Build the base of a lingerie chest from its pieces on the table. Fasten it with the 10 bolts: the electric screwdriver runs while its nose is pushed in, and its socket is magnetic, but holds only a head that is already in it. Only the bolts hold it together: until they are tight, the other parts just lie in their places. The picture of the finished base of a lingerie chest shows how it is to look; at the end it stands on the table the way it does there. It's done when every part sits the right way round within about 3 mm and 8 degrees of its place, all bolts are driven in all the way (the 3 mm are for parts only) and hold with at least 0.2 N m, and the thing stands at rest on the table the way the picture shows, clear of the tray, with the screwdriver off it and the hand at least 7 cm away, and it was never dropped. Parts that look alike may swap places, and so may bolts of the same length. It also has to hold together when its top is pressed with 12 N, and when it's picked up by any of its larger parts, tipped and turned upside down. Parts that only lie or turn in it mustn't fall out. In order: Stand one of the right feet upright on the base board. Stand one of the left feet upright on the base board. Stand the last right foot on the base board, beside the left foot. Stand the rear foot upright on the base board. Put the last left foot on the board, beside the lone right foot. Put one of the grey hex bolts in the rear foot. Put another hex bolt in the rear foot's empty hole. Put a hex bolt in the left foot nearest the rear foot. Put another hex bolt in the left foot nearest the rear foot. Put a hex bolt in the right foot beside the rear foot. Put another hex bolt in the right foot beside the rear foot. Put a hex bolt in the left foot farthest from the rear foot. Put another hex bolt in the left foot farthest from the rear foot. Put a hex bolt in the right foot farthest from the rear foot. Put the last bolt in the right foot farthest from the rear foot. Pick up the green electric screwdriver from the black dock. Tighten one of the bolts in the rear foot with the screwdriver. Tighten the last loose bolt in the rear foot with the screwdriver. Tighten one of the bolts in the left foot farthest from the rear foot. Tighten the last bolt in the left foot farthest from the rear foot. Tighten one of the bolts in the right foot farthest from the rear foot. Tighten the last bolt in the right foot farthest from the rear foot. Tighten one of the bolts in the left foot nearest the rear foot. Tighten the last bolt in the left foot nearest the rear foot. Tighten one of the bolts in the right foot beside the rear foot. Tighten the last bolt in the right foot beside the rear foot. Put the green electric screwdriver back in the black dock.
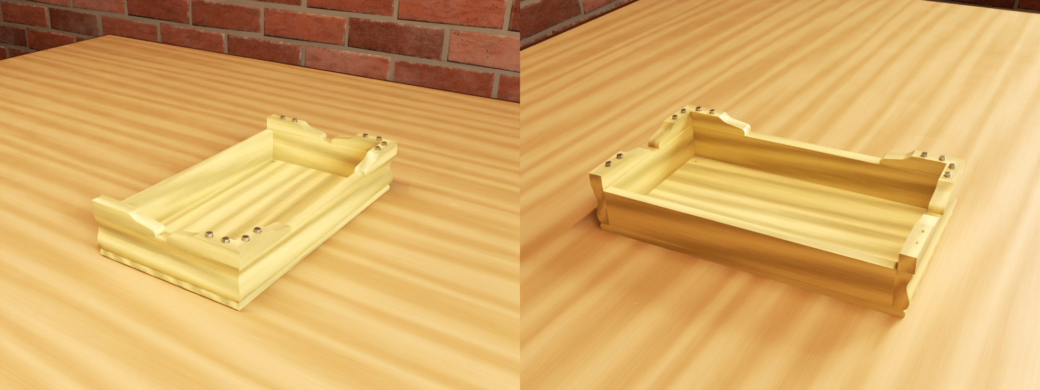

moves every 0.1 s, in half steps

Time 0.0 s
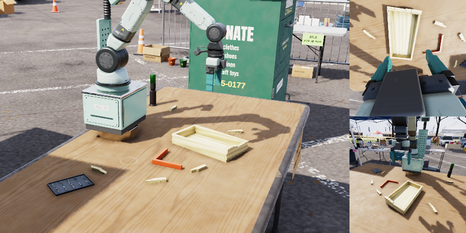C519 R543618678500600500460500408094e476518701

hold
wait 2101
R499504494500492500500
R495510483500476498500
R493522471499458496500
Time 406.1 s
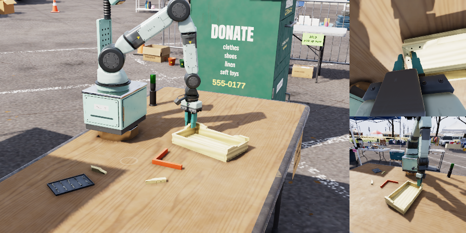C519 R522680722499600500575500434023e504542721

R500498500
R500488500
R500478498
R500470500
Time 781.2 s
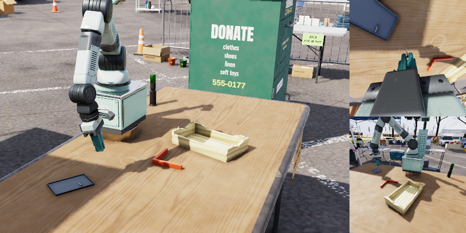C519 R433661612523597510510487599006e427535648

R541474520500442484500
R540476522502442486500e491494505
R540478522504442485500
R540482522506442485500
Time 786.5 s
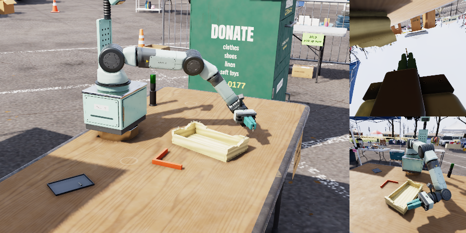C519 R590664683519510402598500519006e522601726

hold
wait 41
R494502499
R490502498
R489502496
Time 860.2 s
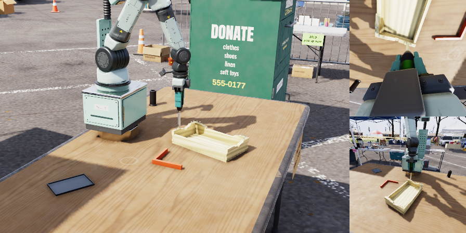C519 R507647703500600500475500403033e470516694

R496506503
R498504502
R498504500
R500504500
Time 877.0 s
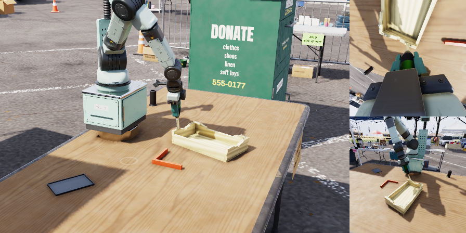C519 R504653695509593536477537410033e456531657

R497504492510500497500
R497500496506500499500
R500498498
R500494498500500500500
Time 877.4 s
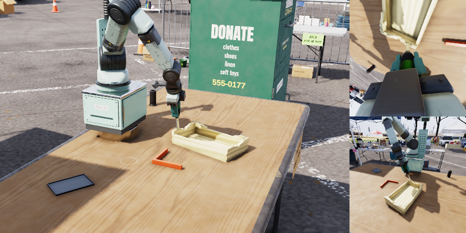C519 R504653694510591539477541412033e452534653

R497488496
R500470500492500501500
R505444509479500505500
R505444519463500510500
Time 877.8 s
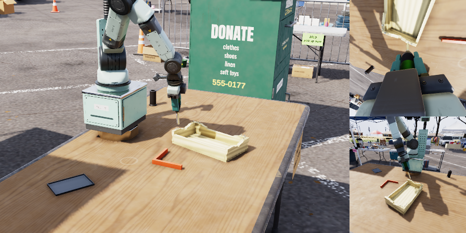C519 R504646694508594533476534409033e451526661

R504466528453500513500e550426642
R506496525457500511500
R503522520469500507500
R502524512482500503500
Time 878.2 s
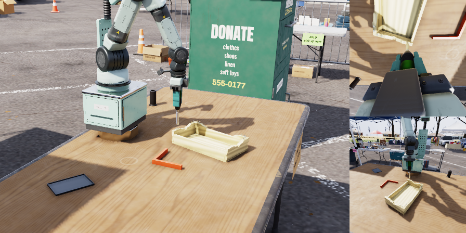C519 R505645699500600503475503403033e464516686

R501512504
hold
hold
R500498502
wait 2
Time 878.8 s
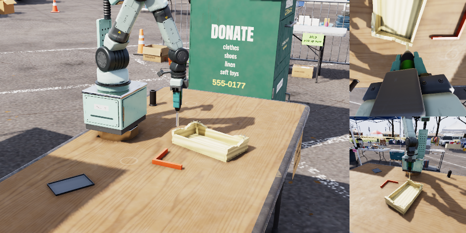C519 R505646700500600500475500403033e466517688

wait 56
R498502500
R494504501
R492504501
R494504501
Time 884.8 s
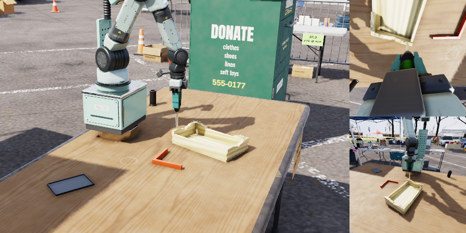C519 R504647700500600500475500403033e467517689

R496506501
hold
R500502500
R500502498
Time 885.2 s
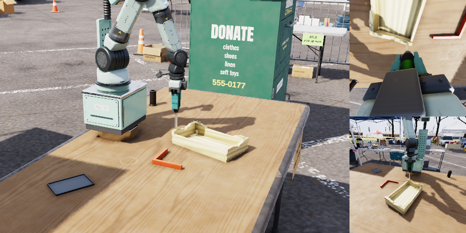C519 R504648700500600500475500403033e468517689

R500502500
R500502500
R500502500
R502502500
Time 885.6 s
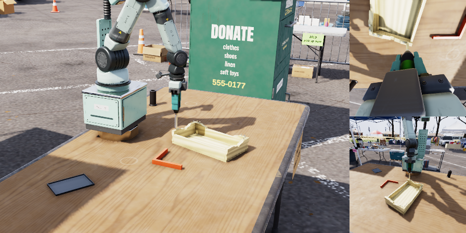C519 R504649700500600500475500403033e469518689

R500502500
R500498500
hold
hold
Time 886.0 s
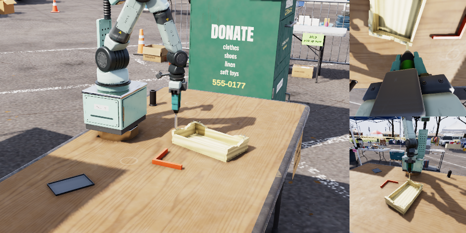C519 R504649700500600500475500403033e469518689

hold
hold
hold
hold
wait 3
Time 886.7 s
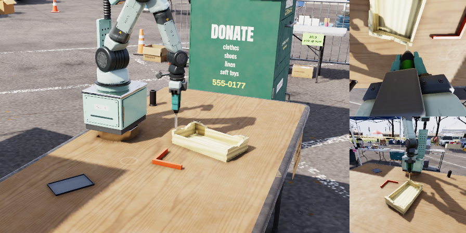C519 R504649700500600500475500403033e469518689

hold
hold
hold
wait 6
R500500500
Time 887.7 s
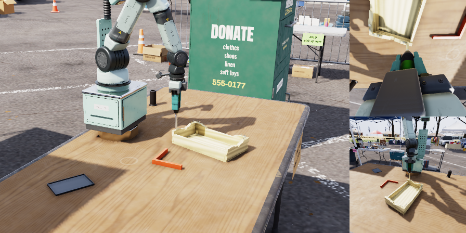C519 R504649700500600500475500403033e469518689

R500504500
R500506500
R500506500
R500508500
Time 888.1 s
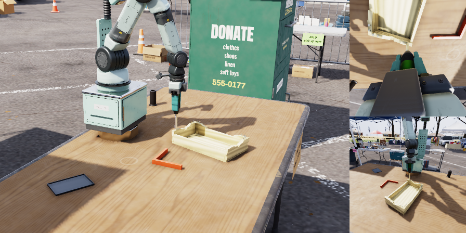C519 R503650700500600500475500403033e469518689

hold
R502506500
R502506500
R502506500
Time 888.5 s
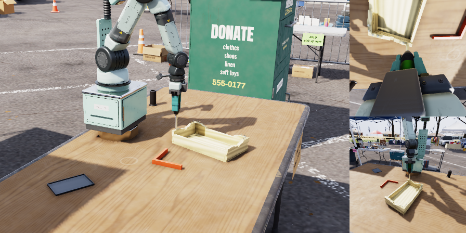C519 R504651700500600500475500403033e470518689

R500506500
R500506500
hold
hold
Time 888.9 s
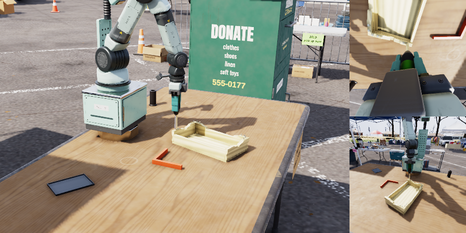C519 R503651700500600500475500403033e470519689

hold
hold
R502506500
hold
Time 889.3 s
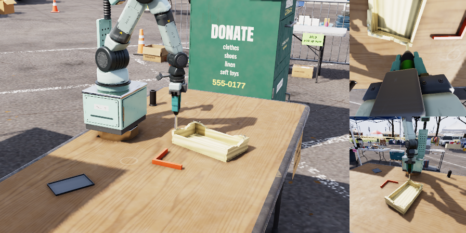C519 R504651700499600500475500403033e471519688

hold
hold
hold
hold
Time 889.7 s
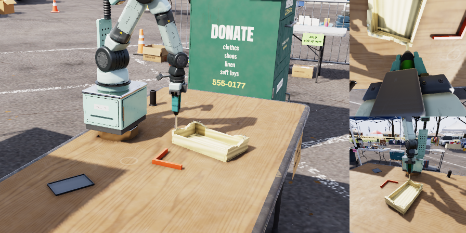C519 R504651700499600500475500403033e471519688

R500506500
hold
hold
hold
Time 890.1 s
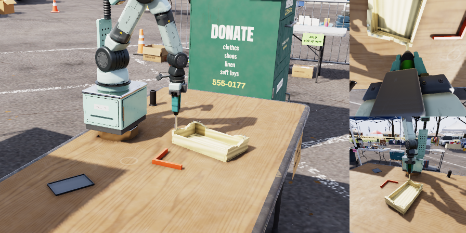C519 R503651700500600500475500403033e471519689

hold
hold
hold
R500506500
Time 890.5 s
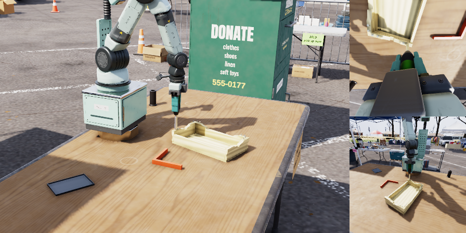C519 R503651700500600500475500403033e471519689

hold
hold
hold
hold
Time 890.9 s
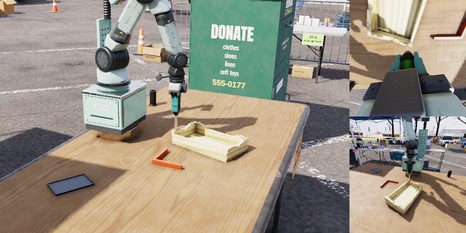C519 R503652700500600500475500403033e471519689

hold
R500506500
hold
R502508500
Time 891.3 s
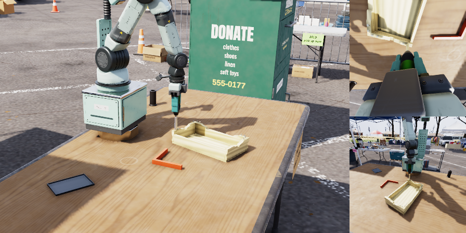C519 R503652700500600500475500403033e471519689

hold
R502508500
hold
R502510500
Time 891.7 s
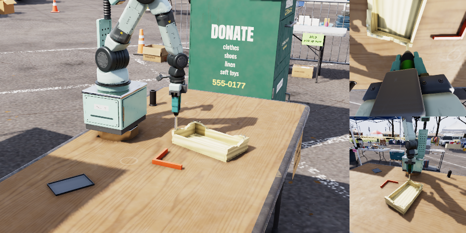C519 R504652700499600500475500403033e472519689

hold
R500512500
R500514500
hold
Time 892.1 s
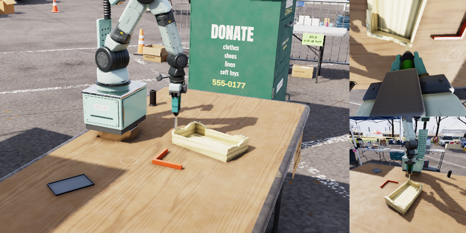C519 R504652700499600500475500403033e472519689

hold
hold
hold
hold
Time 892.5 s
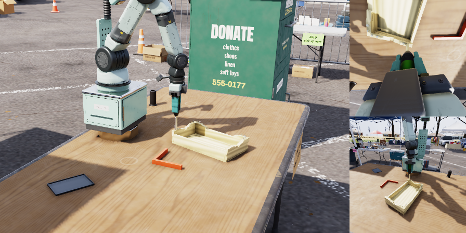C519 R504652700500600500475500403033e472519689

hold
hold
hold
R500512500
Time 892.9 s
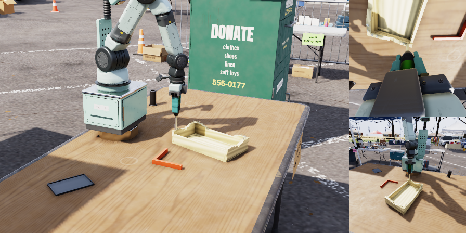C519 R504652700500600500476500403033e472519689

hold
hold
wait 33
R500510500
R500506502498500500500
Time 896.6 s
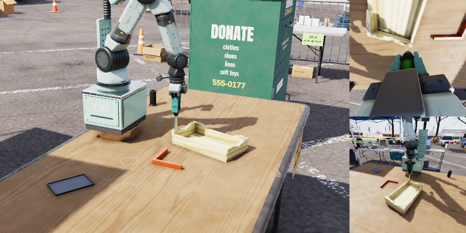C519 R504652700500600500475500403033e472519689

R501502506492500501500
R502500512484500502500
R502500516481500505500
R505502519477500506500
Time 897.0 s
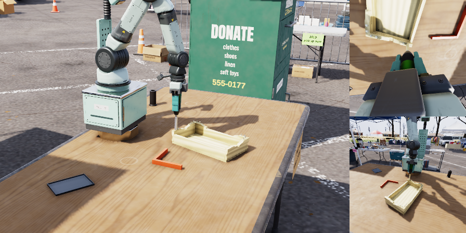C519 R504652702498599490475490404033e475518698

R505506519475500508500
R505508521473500506500
R505510519473500506500
R505508517477500506500
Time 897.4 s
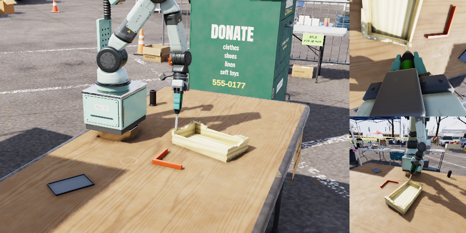C519 R505653707492595470476469408033e483521711

R504508514483500505500
R503504510488500502500
R501500508494500501500
R501498506498500500500
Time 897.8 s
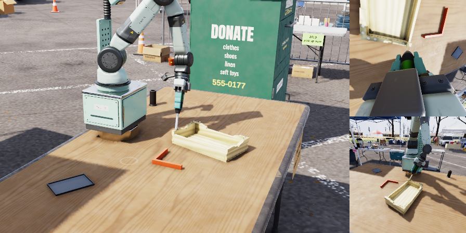C519 R506653709490591461477459412033e487524716

R501494506
R501488506
R514482498502500500500
R546478481506500499500
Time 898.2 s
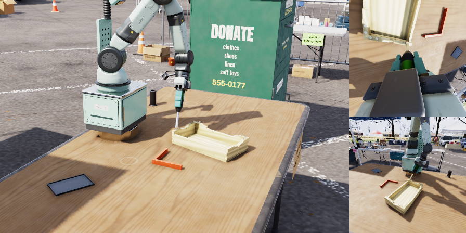C519 R507651710490592461477460411033e485522716

R573480465512500498500
R584486457514500496500e507510442
R588490454514500496500
R588490454514500496500
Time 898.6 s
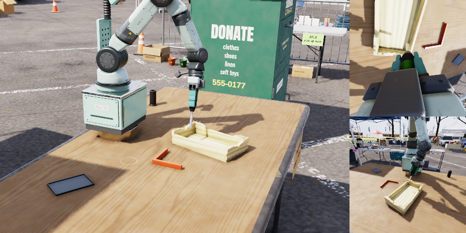C519 R525648701492595470476469408033e486524704

R590488456514500496500
R592490456514500496500
R592492454514500496500
R594494453513500494500
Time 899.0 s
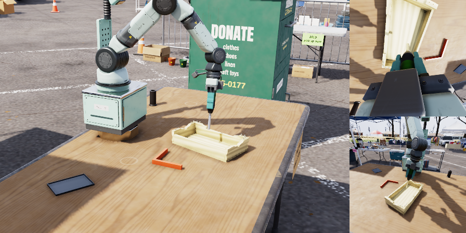C519 R544646691494598481475480405033e491531693

R590494456513500494500e524548446
R588494454514500496500
R588496454516500496500
R586498456514500496500
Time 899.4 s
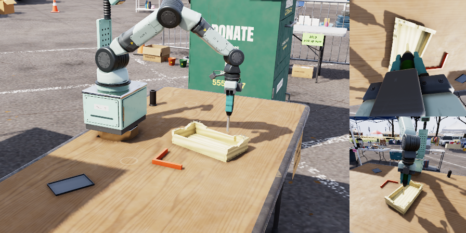C519 R564645681497600492475491404033e496543682

R585502459514500496500
R570506465509500495500
R549506474507500495500
R524502488
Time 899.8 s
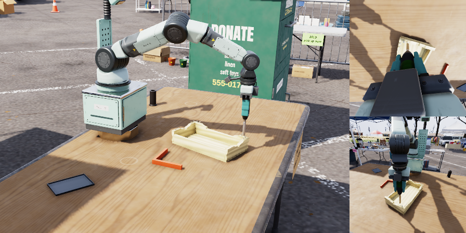C519 R579646673500600500475500403033e503557677

hold
hold
hold
hold
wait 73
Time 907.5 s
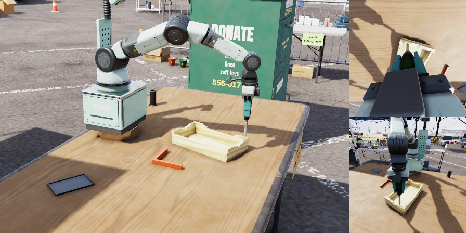C519 R579646673500600500475500403033e503557677

R496502501
R494504501
R494504499
R494504501
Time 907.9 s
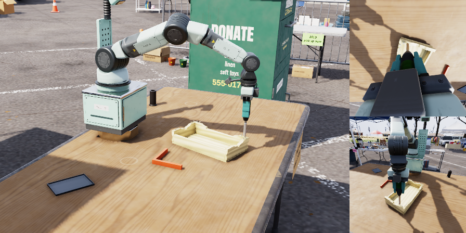C519 R578647673501600500475500403033e503557677

R496504501
R498504500
hold
R500502500
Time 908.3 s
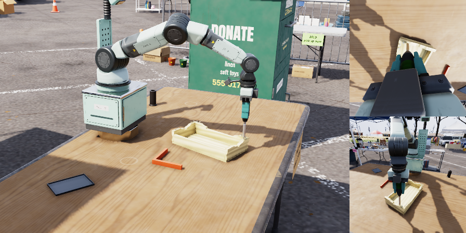C519 R578648673500600500475500403033e503557677

hold
R500502500
hold
R500500500
